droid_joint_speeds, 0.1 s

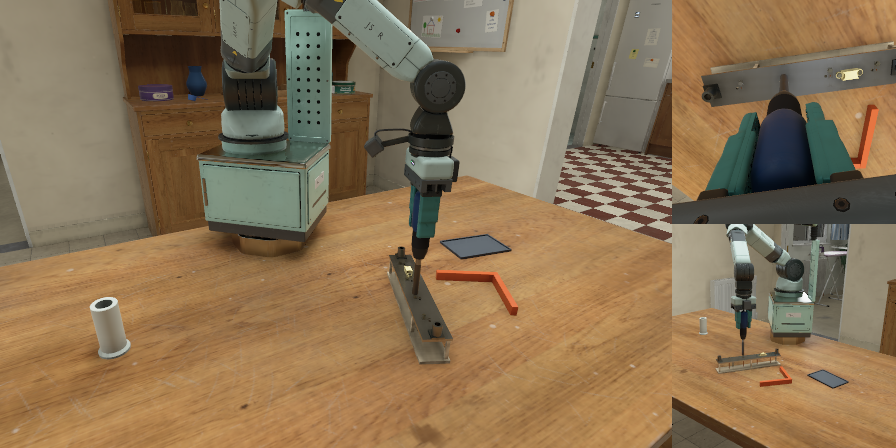R joints -21 51 54 105 -52 53 -10, 252 380 194, 0 0 -100, -94 -35 0, 36. Camera 911 387 472, -89 -21 -40, -24 97 2

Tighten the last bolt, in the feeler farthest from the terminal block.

[0.03, -0.04, 0.04, -0.10, 0.10, 0.10, -0.08, 0.99]
